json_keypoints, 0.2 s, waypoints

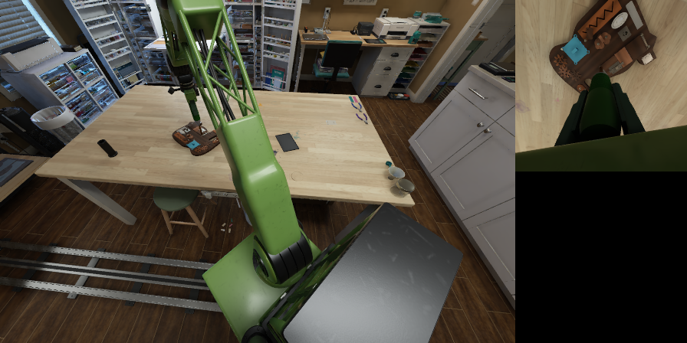R 862 -144 174, 1 0 -100, 96 -27 1, 37. Base. Camera -2 146 710, 48 -41 -78, -65 -76 0
{"arm": {"points": [861.0, -143.9, 294.1, 835.0, -136.1, 173.8, 890.0, -151.3, 174.5]}, "base": [0.0, 0.0, 0.000]}

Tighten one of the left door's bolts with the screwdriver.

{"arm": {"points": [859.8, -142.9, 293.2, 837.5, -135.9, 173.0, 884.4, -149.0, 173.4]}, "base": [0.1, 0.1, 0.000]}
